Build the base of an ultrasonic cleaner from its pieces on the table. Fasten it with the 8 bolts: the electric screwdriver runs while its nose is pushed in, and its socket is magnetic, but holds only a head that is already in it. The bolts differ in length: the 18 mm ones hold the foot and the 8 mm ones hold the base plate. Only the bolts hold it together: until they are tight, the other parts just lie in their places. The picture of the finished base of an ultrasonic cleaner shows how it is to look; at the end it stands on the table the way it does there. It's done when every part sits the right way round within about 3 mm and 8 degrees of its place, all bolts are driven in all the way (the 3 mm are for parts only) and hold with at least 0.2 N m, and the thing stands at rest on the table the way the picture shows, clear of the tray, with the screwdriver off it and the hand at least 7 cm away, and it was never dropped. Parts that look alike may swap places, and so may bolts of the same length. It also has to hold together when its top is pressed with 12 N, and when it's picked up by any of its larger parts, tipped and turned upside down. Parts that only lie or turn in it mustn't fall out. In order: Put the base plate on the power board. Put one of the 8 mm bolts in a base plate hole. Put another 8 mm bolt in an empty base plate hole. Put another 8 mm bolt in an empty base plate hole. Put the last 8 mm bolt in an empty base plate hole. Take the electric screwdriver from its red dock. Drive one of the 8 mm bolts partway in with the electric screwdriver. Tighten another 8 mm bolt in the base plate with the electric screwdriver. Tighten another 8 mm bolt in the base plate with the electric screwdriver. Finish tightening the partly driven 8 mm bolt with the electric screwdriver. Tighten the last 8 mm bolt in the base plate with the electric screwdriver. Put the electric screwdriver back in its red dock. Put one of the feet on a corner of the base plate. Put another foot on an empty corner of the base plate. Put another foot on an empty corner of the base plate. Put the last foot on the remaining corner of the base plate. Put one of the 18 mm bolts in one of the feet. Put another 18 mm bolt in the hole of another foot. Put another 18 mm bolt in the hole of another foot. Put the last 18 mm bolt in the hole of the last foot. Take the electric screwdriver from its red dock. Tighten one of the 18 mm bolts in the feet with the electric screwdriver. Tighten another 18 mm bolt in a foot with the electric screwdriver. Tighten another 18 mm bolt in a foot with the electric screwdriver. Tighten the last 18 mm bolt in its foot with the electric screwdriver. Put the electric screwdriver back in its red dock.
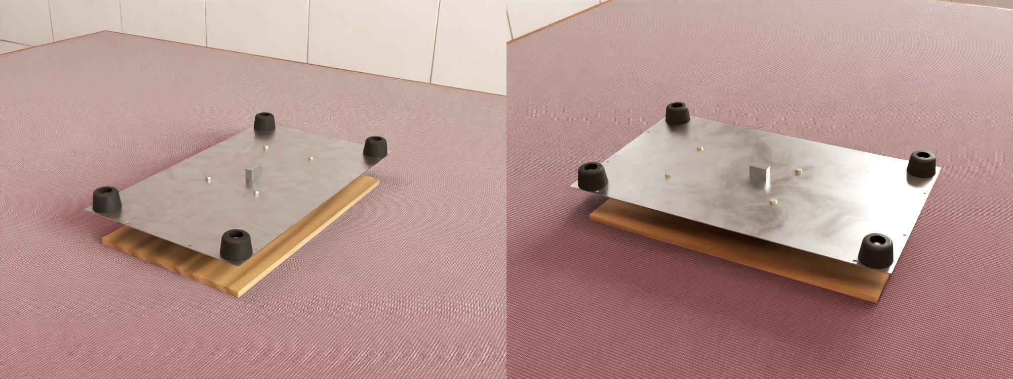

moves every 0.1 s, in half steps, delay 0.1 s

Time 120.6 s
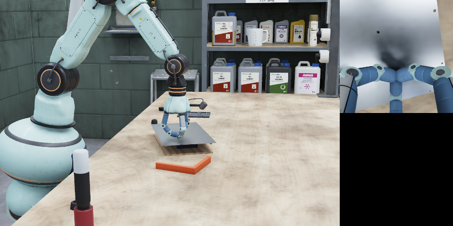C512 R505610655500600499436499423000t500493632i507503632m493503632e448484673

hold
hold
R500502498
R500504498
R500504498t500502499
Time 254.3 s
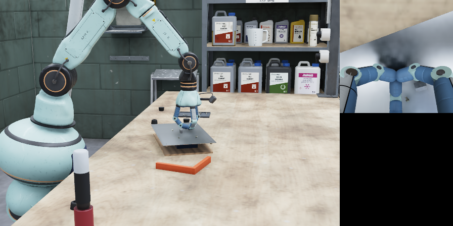C512 R515610685500600499436499423000t500492632i507503632m493503632e453487683

hold
Rm502499499
hold
hold
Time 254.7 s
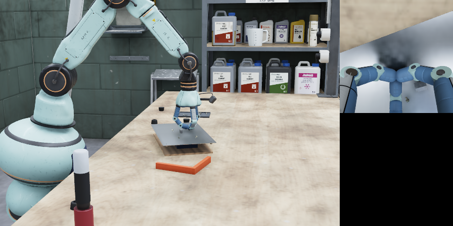C512 R515610685500600499436499423000t500492632i507503632m493503632e453487683

R498502500
hold
R500502500
hold
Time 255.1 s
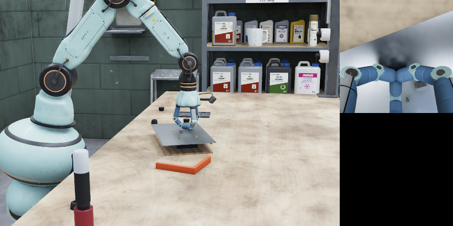C512 R515611685500600499436499423000t500492632i507503632m493503632e453487683

Rt500503498
Ri498498499
hold
hold
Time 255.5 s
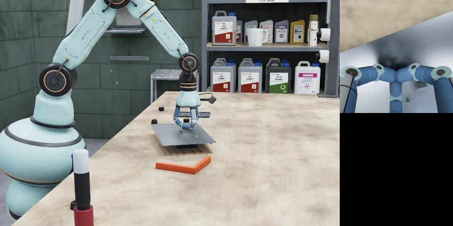C512 R515611685500600499436499423000t500492632i507503632m493503632e454487683

Rt500501499i499499499
Rt500501500i500500499m501500500
Rt500498500i502501500m498501500
Rt500496500i504502500m496502500
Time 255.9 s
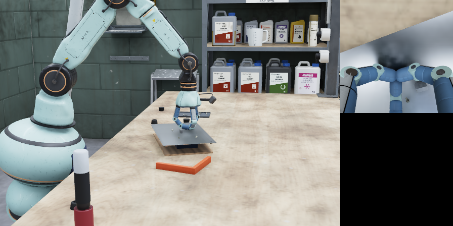C512 R515611685500600499436499423000t500492632i508503631m493503632e454487683

Ri503502500
Rt500497500
Ri501501501m499501501
Rt500499500i501501501m499501501
